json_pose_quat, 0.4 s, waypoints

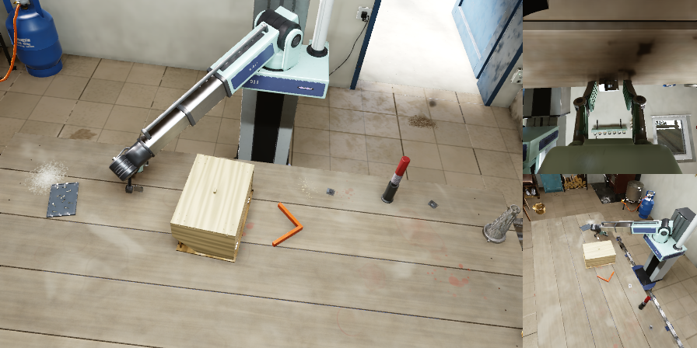R 438 -474 23, -74 -5 -67, 6 -100 0, 44. Base. Camera 1575 2 1339, -66 0 -75, -9 99 8
{"arm": {"position": [0.438, -0.474, 0.023], "rotation": [0.015, 0.912, 0.028, -0.408], "gripper": 0.044}, "base": [0.000, 0.000, 0.000]}

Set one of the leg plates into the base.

{"arm": {"position": [0.438, -0.474, 0.021], "rotation": [0.014, 0.911, 0.033, -0.411], "gripper": 0.004}}
